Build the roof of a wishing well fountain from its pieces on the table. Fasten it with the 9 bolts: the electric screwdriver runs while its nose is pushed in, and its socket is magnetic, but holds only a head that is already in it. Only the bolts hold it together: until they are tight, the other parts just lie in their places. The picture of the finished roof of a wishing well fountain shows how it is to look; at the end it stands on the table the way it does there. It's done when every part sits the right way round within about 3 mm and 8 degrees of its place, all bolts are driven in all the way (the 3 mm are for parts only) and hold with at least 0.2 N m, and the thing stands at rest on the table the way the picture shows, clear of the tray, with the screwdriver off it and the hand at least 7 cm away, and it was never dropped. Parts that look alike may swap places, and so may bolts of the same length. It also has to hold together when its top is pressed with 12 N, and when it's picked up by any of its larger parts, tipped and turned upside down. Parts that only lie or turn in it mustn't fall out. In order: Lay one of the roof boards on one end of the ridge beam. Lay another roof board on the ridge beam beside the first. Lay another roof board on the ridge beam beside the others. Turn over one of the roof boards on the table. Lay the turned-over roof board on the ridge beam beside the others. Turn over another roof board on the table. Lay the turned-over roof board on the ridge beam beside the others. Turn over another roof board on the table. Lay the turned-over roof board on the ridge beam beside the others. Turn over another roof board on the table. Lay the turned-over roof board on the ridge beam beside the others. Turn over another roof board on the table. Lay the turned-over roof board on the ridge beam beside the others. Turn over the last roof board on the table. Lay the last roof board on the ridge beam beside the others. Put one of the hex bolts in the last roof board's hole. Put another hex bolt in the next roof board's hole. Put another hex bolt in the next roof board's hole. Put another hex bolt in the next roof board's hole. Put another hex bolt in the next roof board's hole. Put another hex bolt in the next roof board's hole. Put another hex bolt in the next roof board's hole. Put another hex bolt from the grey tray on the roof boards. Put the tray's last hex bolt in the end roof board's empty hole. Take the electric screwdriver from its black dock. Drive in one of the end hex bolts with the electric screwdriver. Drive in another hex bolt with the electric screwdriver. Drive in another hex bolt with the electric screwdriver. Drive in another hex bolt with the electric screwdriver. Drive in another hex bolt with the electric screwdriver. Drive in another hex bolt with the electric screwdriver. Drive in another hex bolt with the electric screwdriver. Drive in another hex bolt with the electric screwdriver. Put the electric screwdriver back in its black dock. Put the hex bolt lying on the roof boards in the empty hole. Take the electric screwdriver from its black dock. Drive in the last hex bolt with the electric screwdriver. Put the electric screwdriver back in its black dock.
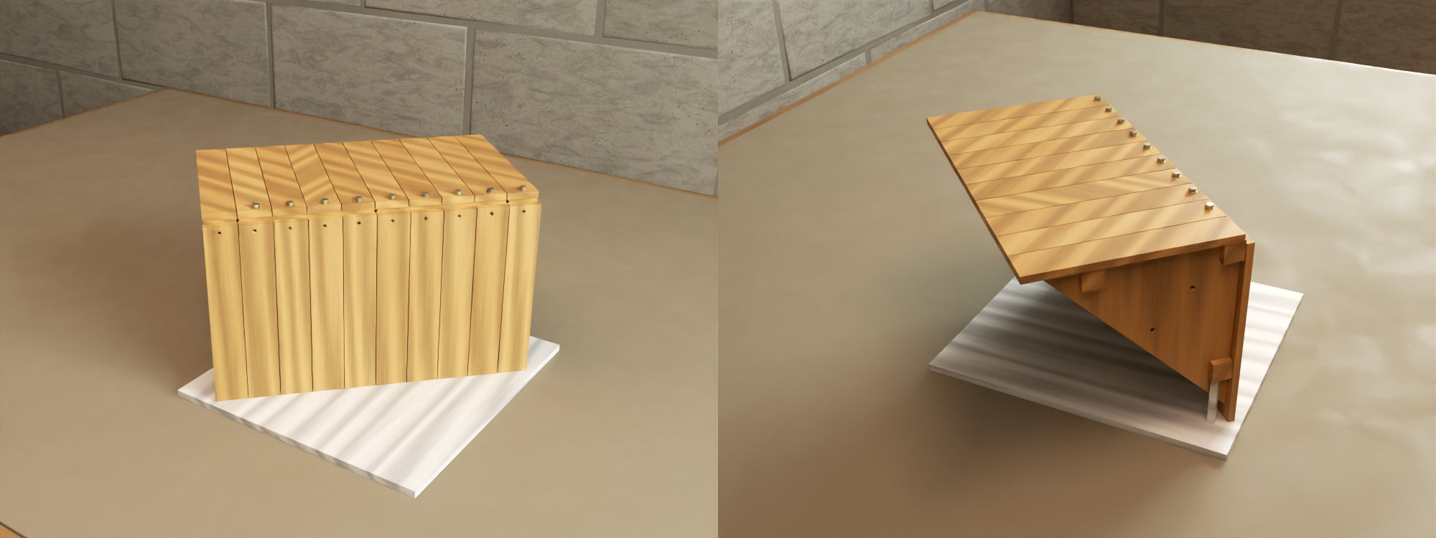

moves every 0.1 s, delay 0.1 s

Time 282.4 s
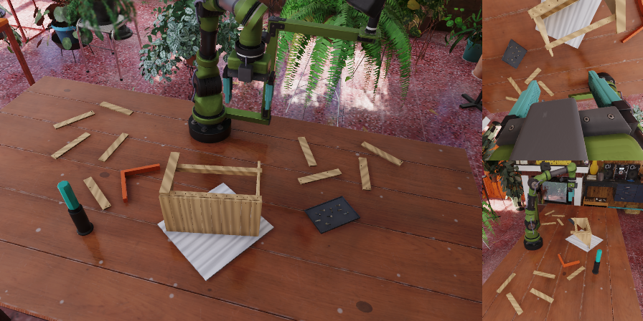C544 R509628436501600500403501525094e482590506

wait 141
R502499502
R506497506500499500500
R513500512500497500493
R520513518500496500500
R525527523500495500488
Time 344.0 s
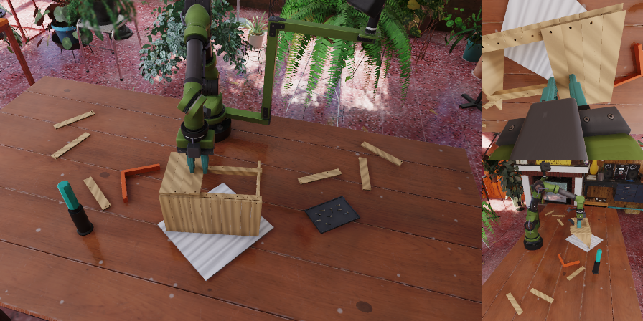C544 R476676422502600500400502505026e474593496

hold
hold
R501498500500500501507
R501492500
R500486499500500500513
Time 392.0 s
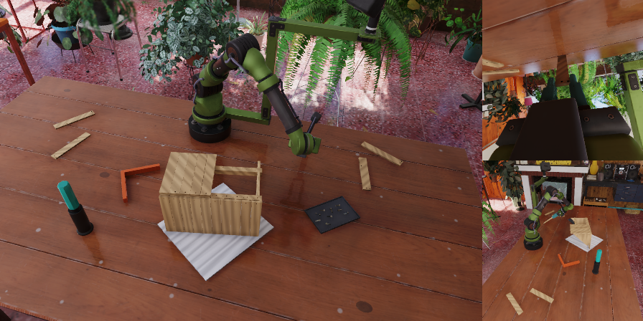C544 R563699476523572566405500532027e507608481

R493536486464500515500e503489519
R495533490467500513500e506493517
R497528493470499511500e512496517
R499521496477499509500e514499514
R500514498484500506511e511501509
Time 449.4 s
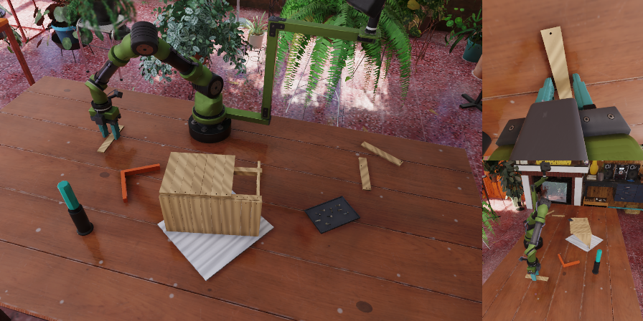C544 R381719507500600499403500523038e435610487

R500501500
R500500500500500500484
hold
hold
R500500500500500500492
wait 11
R500498499
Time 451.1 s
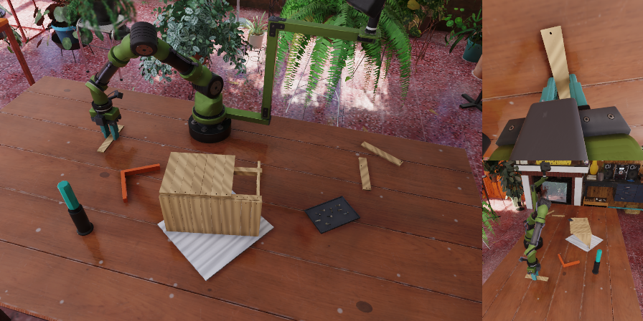C544 R381719507500600499403500523026e435610487

R501488496
R504477490
R509471479500499500500e528486494
R514470468
R518472461500499499500
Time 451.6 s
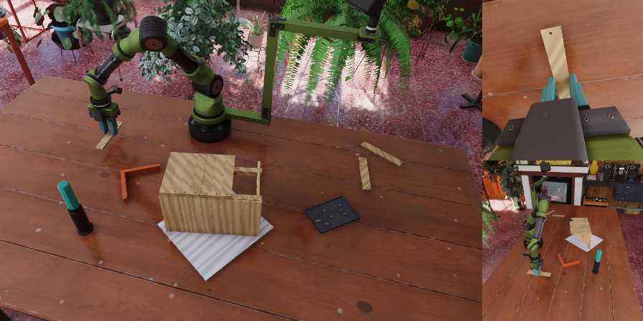C544 R386708498499600499402500522026e447603485

R519474458500498499500
R519475457
R518474457500499500500
R518474457500499500500
R519475458500498499500e524495501
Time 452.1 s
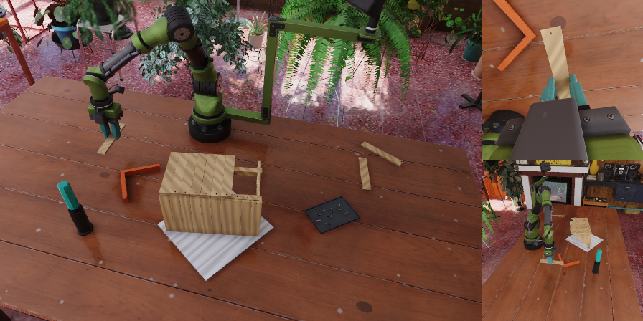C544 R397693476500600499402500519026e464597487

R522476458
R526477458500499500500
R529478460500498500500
R532480463
R536482466499499499500e519495510
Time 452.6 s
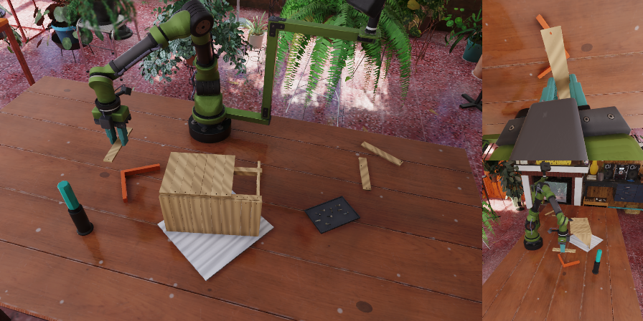C544 R413681455501600500401501516026e475594491

R538483468499498500500
R539484470
R539484471500499499500
R541484472500499499500
R543484473500498499500e513499505
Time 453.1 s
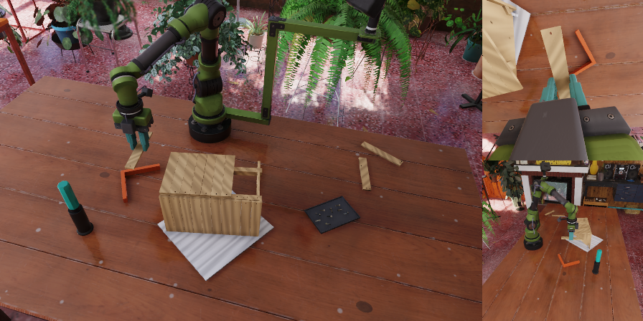C544 R435672440501600499401501514026e483592497

R545485474500498500500
R547486476500498500500e505498508
R549487480e497496512
R549488483500499499500e495496510
R550489484500498499500e497498505
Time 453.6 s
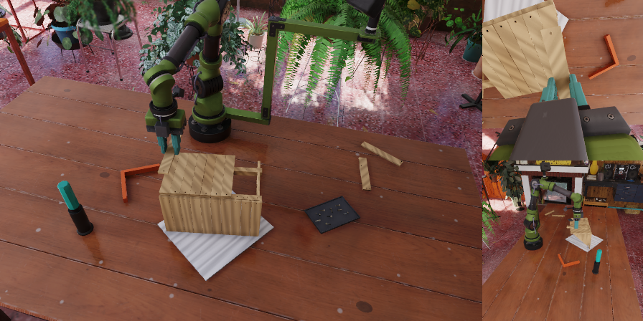C544 R462664429501600500401501511026e485591502

R550491485500498500500
R550493486500498500500e504501498
R550494488
R548496489499499499500
R547500489500498499500e510504491
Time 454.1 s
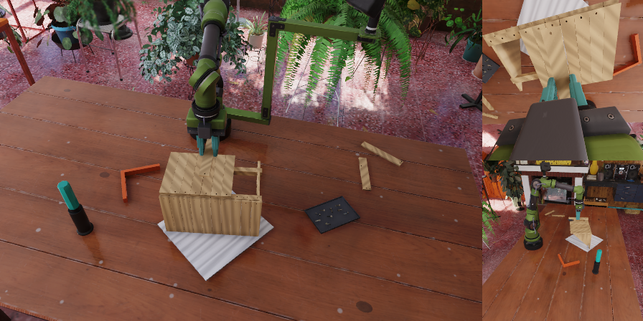C544 R489660423501600500400501508026e488592500

R541506489500498500500
R534512491e507505489
R523519495
R511524497
R504524499
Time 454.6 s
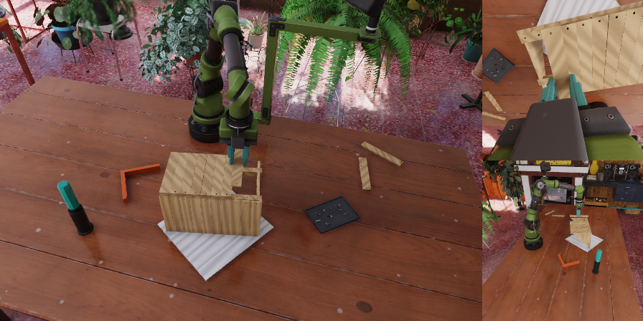C544 R505668420501600500400501506026e492595495

R500520500
R499511501
hold
hold
hold
hold
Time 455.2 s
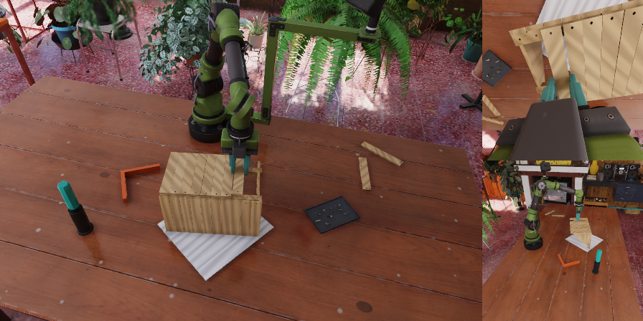C544 R505674421501600500400501506026e493595494

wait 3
R500503500
R499508500
R498508499500499501500
R498504499
R498501500
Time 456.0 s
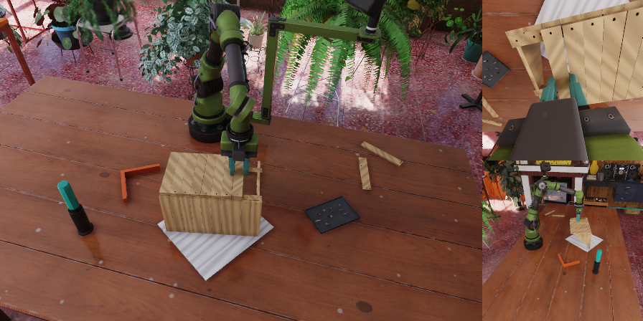C544 R504676420500600500400500505026e493596494

hold
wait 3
R500500500500500500515
R500500500500500500505
hold
hold
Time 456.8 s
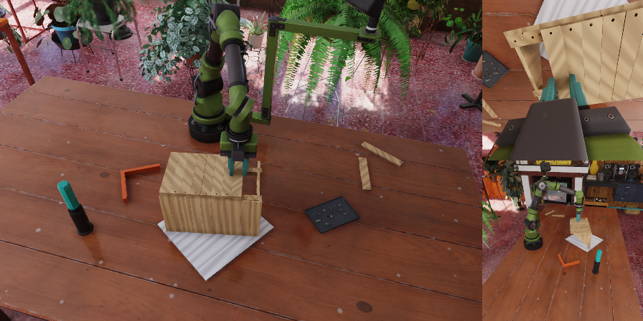C544 R504676420500600500400500505034e493596494

R500496500500500500506
R501489500
R501484500500500500513
R501482499
R500486500
